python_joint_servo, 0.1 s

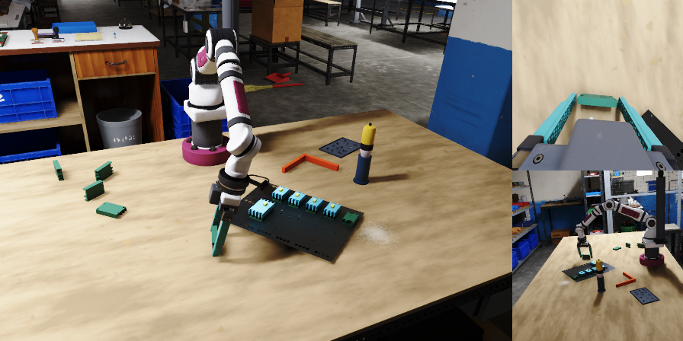R joints 9 58 72 -36 61 93, 480 -137 27, -7 -25 -97, -96 28 -1, 80. Camera 1222 -380 621, -80 37 -47, 41 91 2
arm.servo_j([0.151, 1.019, 1.264, -0.623, 1.073, 1.628])
arm.gripper.move(0.080)

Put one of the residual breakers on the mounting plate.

arm.servo_j([0.155, 1.021, 1.257, -0.608, 1.077, 1.610])
